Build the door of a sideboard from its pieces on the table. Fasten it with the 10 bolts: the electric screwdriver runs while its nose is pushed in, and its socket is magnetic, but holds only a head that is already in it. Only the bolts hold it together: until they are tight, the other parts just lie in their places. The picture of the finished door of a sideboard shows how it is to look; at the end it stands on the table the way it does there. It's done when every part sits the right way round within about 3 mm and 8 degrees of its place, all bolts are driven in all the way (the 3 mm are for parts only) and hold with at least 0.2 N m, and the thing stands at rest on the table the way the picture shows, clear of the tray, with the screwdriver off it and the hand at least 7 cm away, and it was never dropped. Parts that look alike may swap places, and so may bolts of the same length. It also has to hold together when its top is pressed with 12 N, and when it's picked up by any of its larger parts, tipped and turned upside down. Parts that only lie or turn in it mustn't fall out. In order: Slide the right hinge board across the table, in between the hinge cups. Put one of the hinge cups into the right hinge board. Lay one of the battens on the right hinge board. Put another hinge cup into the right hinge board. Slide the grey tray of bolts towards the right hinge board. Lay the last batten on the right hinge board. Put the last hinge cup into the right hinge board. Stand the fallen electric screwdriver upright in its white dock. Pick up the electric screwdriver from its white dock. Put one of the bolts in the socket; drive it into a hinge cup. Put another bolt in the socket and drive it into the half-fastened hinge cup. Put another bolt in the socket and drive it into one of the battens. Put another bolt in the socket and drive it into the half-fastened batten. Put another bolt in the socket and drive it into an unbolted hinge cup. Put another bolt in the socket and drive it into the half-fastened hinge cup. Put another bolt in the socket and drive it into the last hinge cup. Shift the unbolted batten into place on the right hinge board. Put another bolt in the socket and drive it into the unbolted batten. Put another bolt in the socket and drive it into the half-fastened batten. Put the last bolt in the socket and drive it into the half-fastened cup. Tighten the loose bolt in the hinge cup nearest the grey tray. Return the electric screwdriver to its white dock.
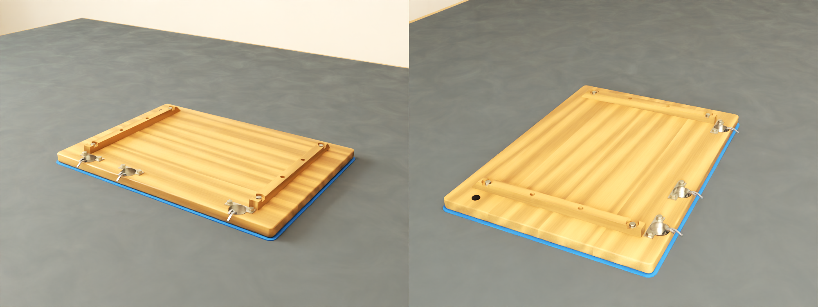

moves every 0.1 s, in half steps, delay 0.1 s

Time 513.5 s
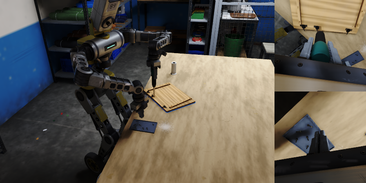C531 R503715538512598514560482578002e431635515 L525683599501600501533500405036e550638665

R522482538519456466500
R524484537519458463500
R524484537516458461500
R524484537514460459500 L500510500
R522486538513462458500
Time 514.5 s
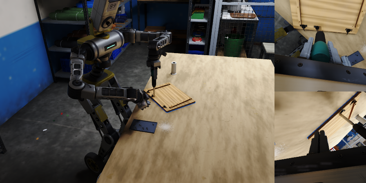C531 R515706559546564561464450579002e420653515 L525683599501600501533500405036e550638665

R521494537503476445500
R522496535503478445500
R521498534502482446500
R518500531502484446500
R516502527501488453500
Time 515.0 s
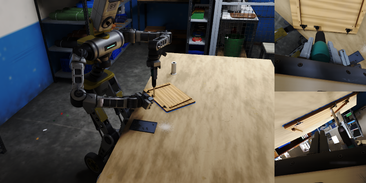C531 R520705569556535575429475565002e419670522 L525683599501600501533500405036e550638665

R511506523500492463500
R507506517500494473500
R505506510500498482500
R503504505501498490500
R502504501
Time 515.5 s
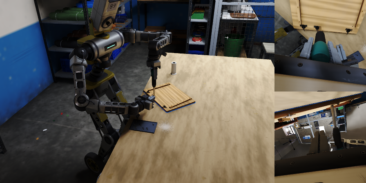C531 R523705574559515580420499560002e420682529 L525683599501600501533500405036e550638665

hold
hold
hold
hold
hold
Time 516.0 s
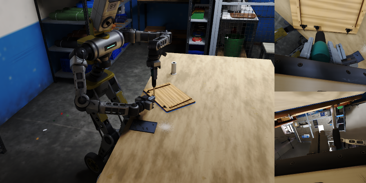C531 R523706574559514580419500559002e420682530 L525683599501600501533500405036e550638665

hold
hold
hold
hold
hold
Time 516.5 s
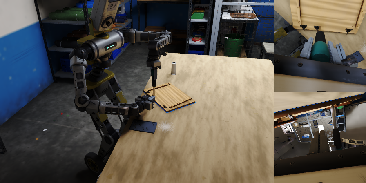C531 R523706574558514580419500559002e420682530 L525683599501600501533500405036e550638665

hold
L500508500
L500504500
L500498500
L500492500
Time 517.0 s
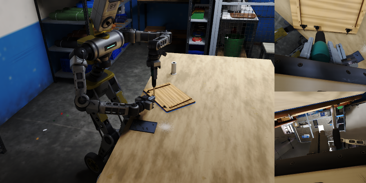C531 R523706574559514580419500559002e420682530 L525683599501600501533500405036e550638665

L499488502
L496484505
R500500500498500499500 L492482512
R500500500 L490488518
L488494519499498502500
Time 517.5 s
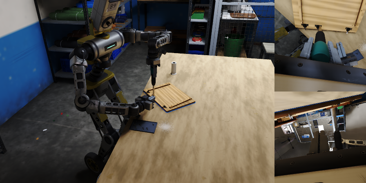C531 R523706574559514580419500559002e420682530 L524680600501600500532500405036e551637666

L487496518
L490498515
L494498510502500501500
hold
hold
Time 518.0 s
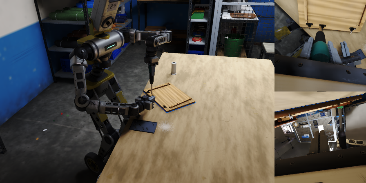C531 R523706574559514580419500559002e420682530 L521679605500600500533500406036e551637669

hold
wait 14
L503500503
L506502502
L507504504
L506506502
